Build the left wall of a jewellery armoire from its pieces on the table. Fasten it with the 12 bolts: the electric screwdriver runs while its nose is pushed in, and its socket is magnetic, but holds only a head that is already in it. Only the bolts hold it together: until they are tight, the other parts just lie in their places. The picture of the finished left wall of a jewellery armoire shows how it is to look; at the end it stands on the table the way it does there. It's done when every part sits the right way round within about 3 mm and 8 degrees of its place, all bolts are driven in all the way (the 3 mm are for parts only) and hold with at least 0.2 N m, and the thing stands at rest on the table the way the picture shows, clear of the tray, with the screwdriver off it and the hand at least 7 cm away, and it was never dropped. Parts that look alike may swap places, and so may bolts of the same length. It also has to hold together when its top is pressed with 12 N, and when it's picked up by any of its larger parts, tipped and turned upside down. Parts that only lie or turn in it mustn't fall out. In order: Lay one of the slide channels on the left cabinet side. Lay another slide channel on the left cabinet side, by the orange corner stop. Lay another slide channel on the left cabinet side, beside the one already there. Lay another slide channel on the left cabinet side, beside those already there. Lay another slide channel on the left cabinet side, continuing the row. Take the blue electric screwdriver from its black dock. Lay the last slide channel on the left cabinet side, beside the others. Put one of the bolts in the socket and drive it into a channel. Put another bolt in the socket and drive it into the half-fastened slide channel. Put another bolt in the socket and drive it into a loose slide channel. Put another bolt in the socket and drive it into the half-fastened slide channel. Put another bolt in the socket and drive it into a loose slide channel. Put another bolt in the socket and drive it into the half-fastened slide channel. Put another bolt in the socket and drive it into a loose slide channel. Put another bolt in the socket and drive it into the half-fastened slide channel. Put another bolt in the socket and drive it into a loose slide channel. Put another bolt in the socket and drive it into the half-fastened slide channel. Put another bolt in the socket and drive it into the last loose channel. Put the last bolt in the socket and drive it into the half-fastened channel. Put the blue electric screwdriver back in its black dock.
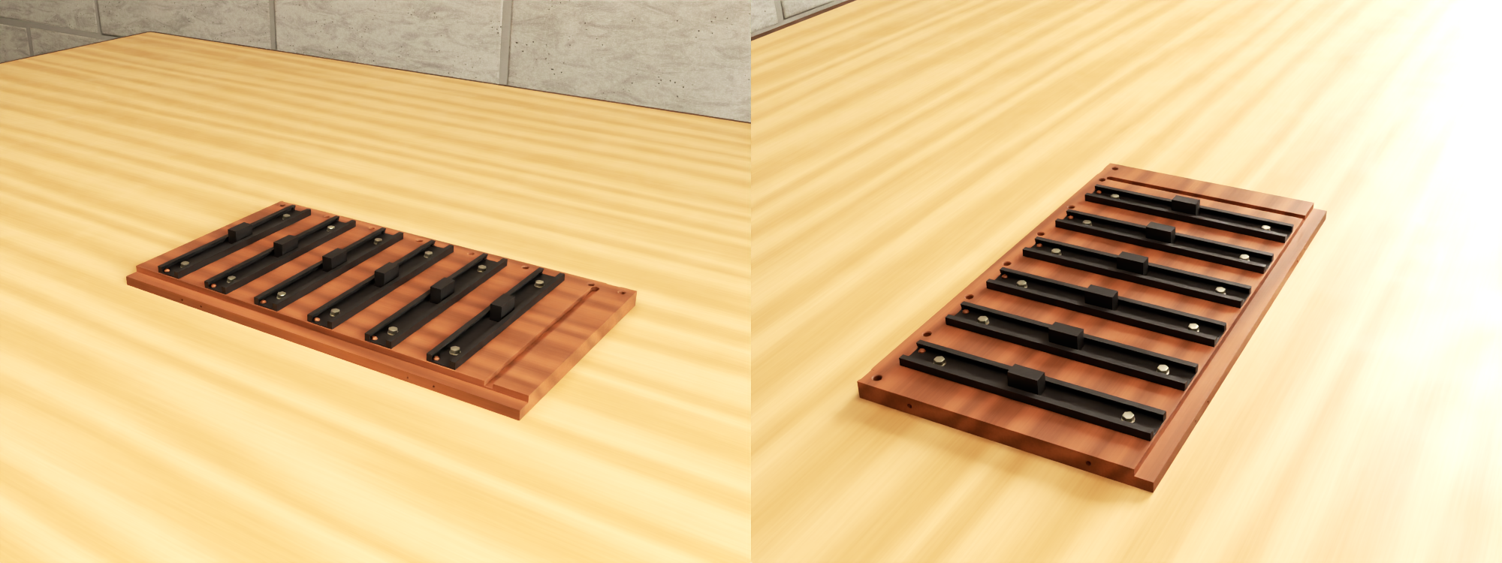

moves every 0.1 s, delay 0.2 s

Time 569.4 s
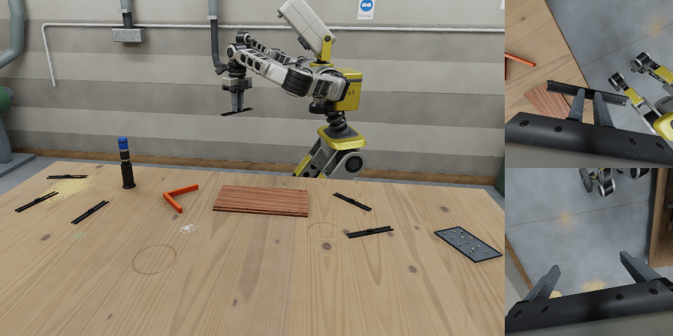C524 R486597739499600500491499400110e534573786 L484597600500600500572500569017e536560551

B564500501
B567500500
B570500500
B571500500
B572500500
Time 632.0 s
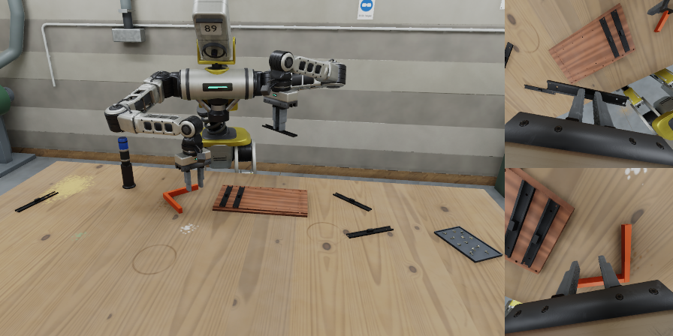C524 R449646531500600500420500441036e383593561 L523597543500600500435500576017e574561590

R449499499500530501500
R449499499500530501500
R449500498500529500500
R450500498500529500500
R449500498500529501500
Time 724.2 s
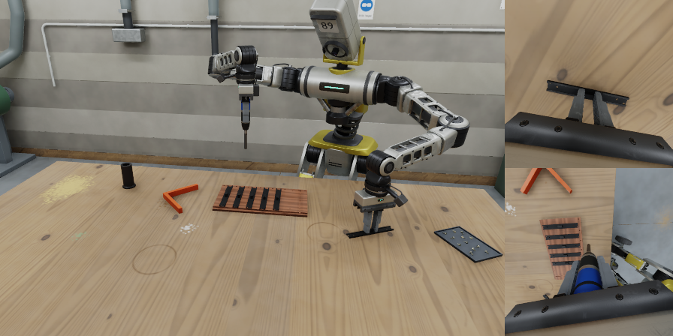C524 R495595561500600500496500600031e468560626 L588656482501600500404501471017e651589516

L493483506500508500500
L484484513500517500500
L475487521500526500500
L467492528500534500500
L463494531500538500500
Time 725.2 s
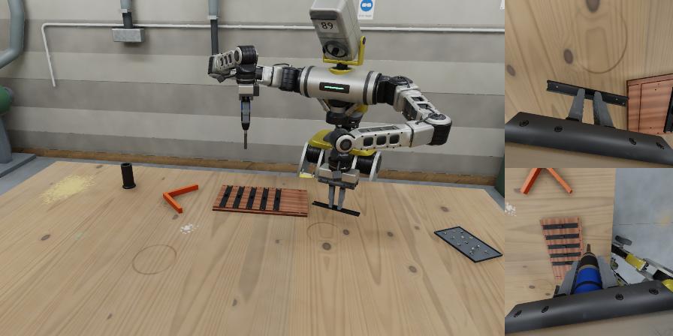C524 R495595561500600500496500600031e468560625 L563647502501600500418501557017e636587514

L462497532500541500500
L462496531500541500500
L464497530500539501500
L469500526500533501500
L476503520500526500500
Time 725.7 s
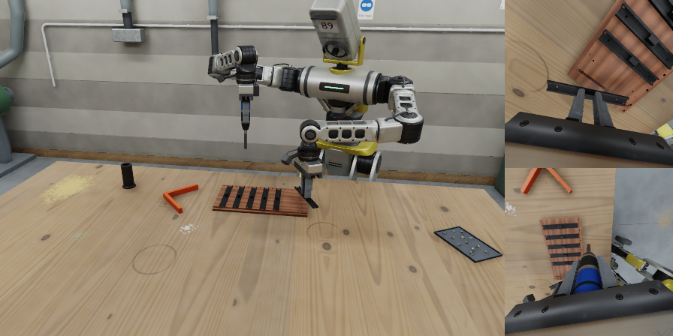C524 R495595561500600500496500600031e468560625 L542645519501600500479500598017e616586516

L485505512500516500500
L492505506500508501500
hold
hold
L500500500
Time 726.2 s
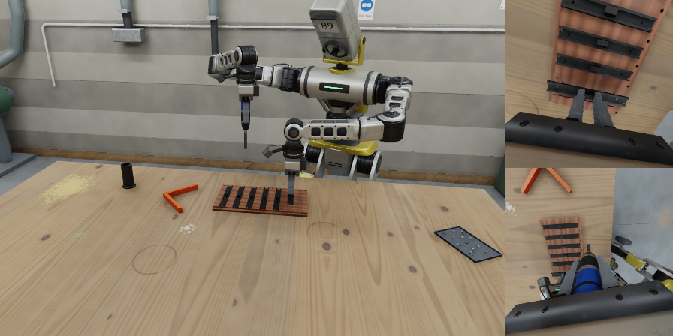C524 R495595561500600500496500600031e468560626 L533647526500600500513500599017e605587520

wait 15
L500502501
L501506501
L501510501
L501512501
L500510501
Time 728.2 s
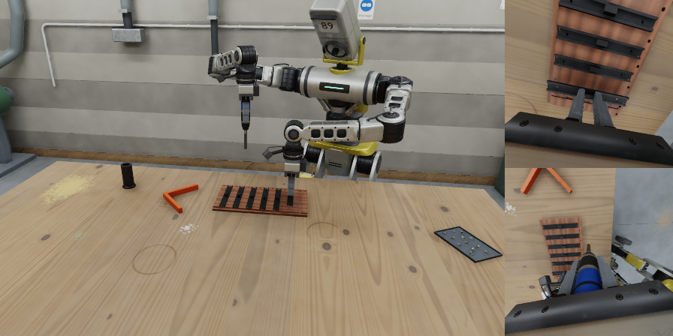C524 R495595561500600500496500600031e468560626 L533649527500600500512500599017e605588520

L500506501
L500504500
L500503500
L500502500
L500501499
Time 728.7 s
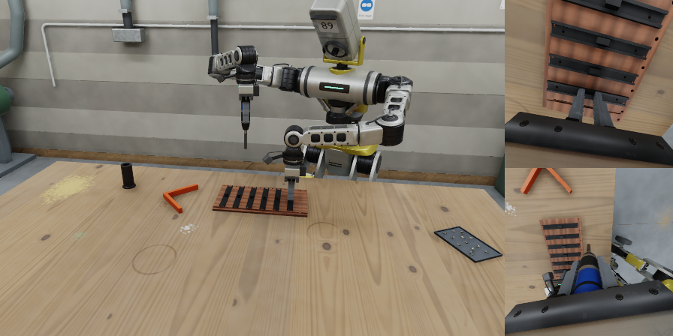C524 R495595561500600500496500600031e468560626 L533653527500600500512500599017e605590520

hold
L501500500
L501501501
L500501502
hold
L499500501
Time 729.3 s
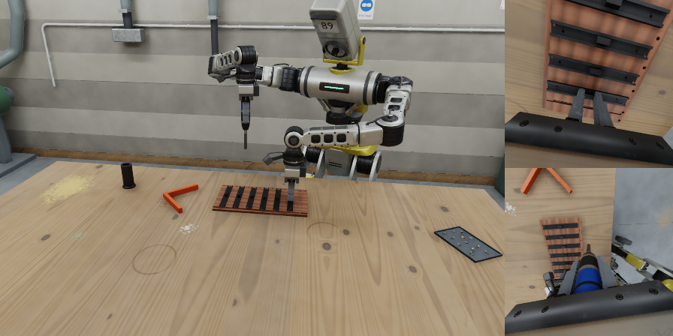C524 R495595561500600500496500600031e468560626 L533653527499600499513501599017e605590520

L499500500
L500500500
L501500500500500501500
L501501500
L500502501
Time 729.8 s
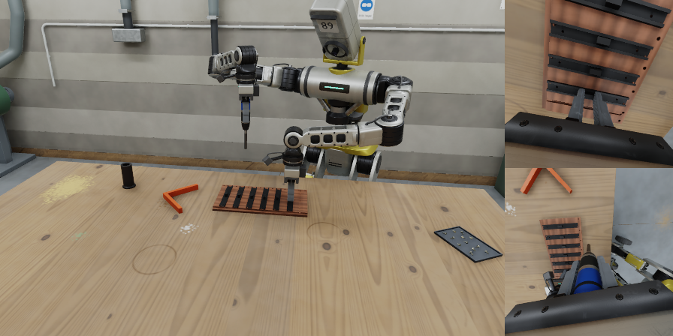C524 R495595561500600500496500600031e468560626 L533654527500600500513500599017e605590521

hold
hold
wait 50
L500502501500500500514
R502499497500498500500 L500502501500500500513
R504500493500494500500
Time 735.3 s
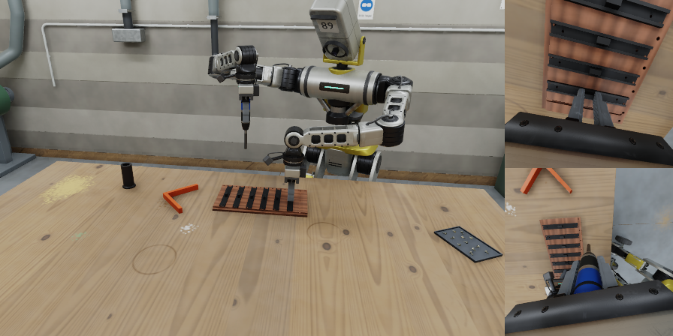C524 R495595561500600500496500600031e468560626 L533654527499600499513501599017e605590520

R508501484500488500500 L500499500
R513501474500481500500 L500495500500500500540
R517501466500475500500 L503489498500500500540
R520500462500471500500 L508484496500498500540
R520500463499470500500 L517484491500495500520
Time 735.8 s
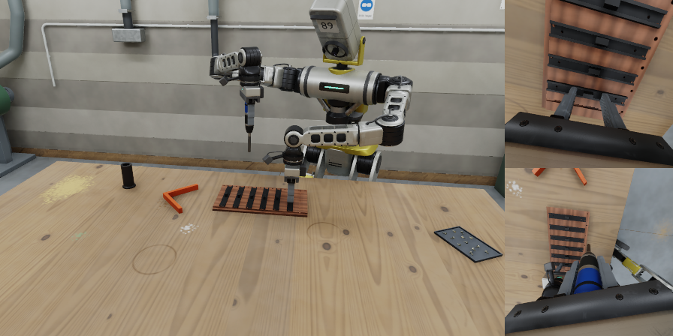C524 R499596553500600500474500597031e470559619 L533652527499600500513500599059e605590520

R518501465499472500500 L527487485500492500500
R514501473499479500500 L537491480500489500500
R510500482500486500500 L542494478500487500500
R505499491500492500500 L545496476500487499500
L546496476501487499500
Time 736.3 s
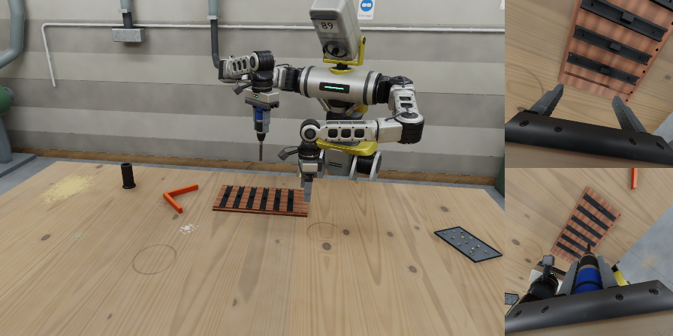C524 R508597536501600500434500575031e480559601 L547646520499600499499501600090e617587516

L546497476501486500500e545493498
L545497476500486500500
R500499500 L546497476500487499500
L546497476500487499500
L546497476500487500500
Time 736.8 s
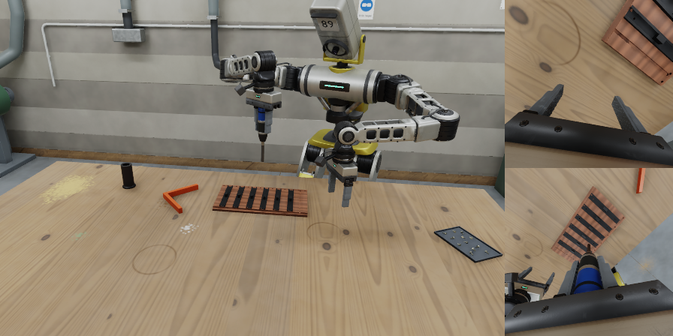C524 R509596534501600500430500571031e481558599 L571644508499600499474500597090e641584514

L546497477500486500500
L546497477500486499500
L545497476500487499500
L545496476500487500500
L545496477500487500500
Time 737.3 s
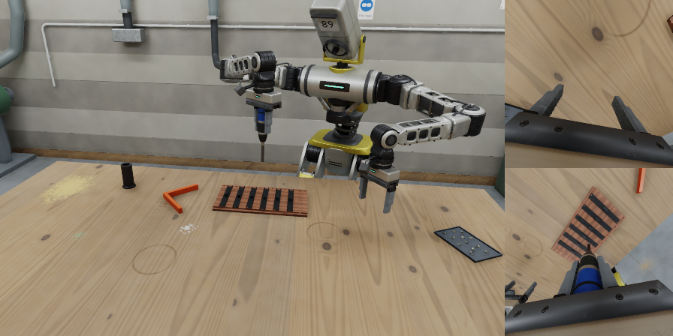C524 R509596534501600500430500572031e481558599 L596642495500600499451500587090e662582519

L545497477500486500500
L546497476500486499500
L546496476500487499500
L546496476500487500500
L546496476500486500500
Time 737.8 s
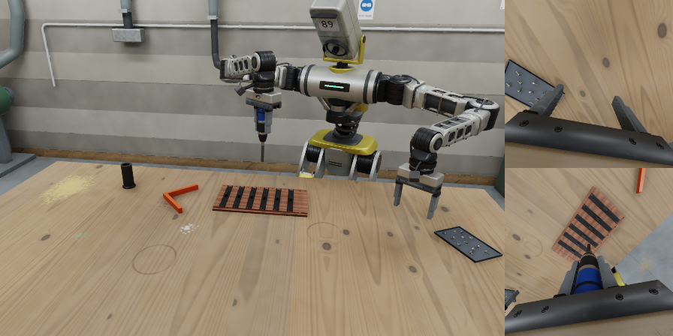C524 R509596534501600500430500572031e481558599 L620640483500600500431500572090e676579526

L546496476500486500500
L543496478500487500500
L539497480500489499500
L531498484500491499500
L521499489500494500500
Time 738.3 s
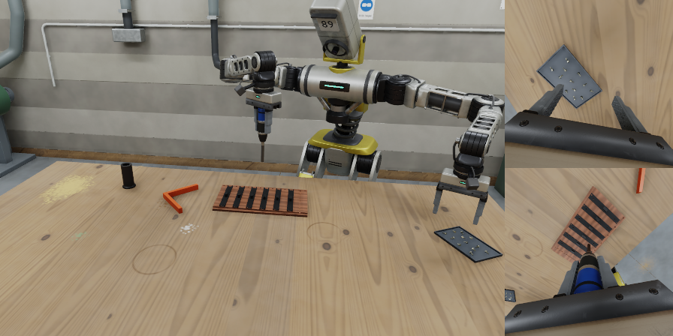C524 R509596534501600500430500572031e481558599 L644638471500600500416499553090e683578531

L511499495499497500500
hold
hold
L500500500
hold
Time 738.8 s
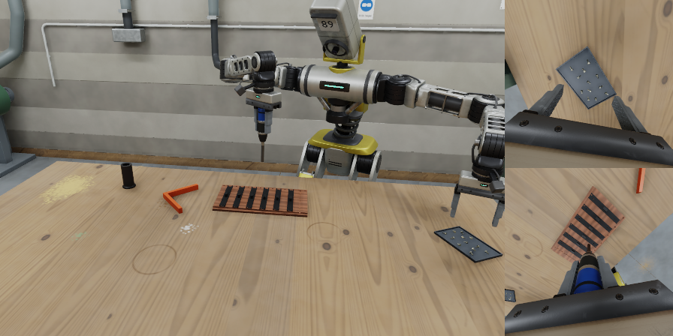C524 R509596534501600500430500572031e481558599 L652637467500600500412500547090e684578532

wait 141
L500500500500501500492
L500501499500504500500
L500502498500510500500
L501505496500520499492
L501507495500530499500
L501508494499538499492
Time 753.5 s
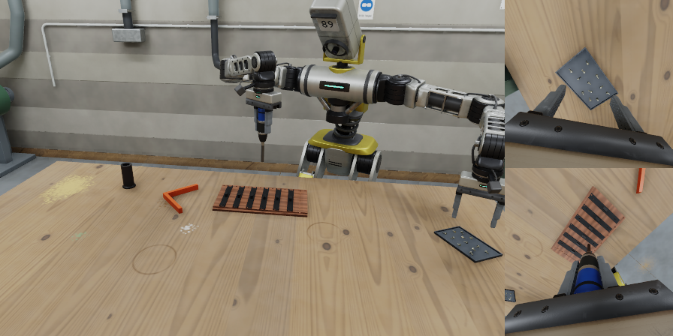C524 R509596534501600500430500572031e481558599 L652638467500600500417500556074e683578532

L502508494499542499500
L501508494499544499492e496499496
L501509493500544499500
L501509493500544499492
L502509494499544499500
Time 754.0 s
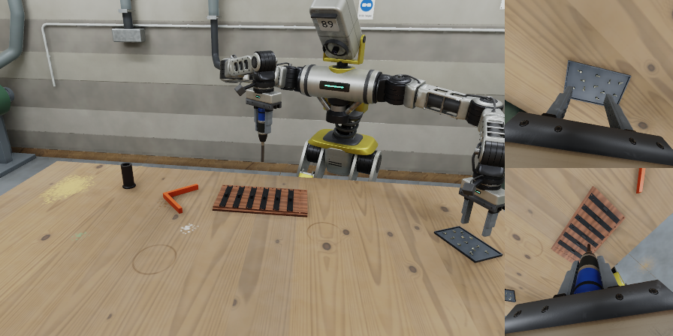C524 R509596534501600500430500572031e481558599 L653642463502600498476502597058e681579530

L501509494499544499492
L501509494500544498500
L501509493500544498492
L502509493500544498500
L501510494500539498492
